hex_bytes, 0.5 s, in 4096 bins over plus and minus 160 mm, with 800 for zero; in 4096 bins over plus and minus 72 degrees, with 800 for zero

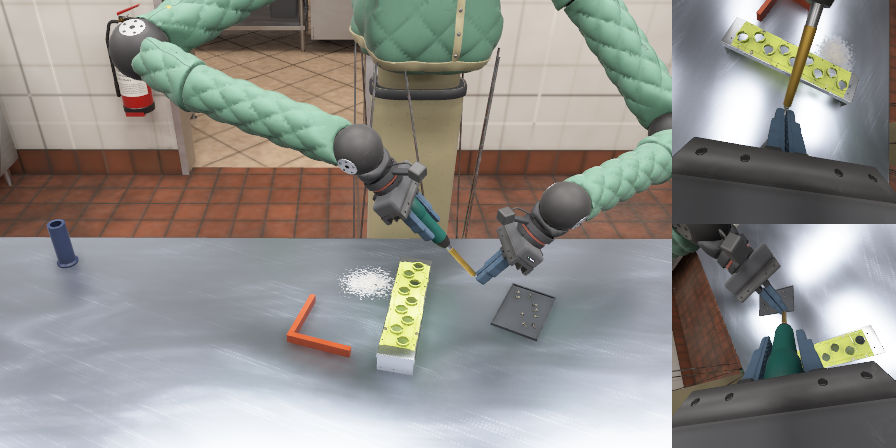R 172 638 934, 65 76 -2, -34 27 -90, 34. L 287 757 933, -61 79 0, 1 0 100, 2. Base. Camera 877, 0 56 83, 100 0 0

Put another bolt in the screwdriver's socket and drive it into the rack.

8087F9882800800800FFF8018017FB800800800FED800800800
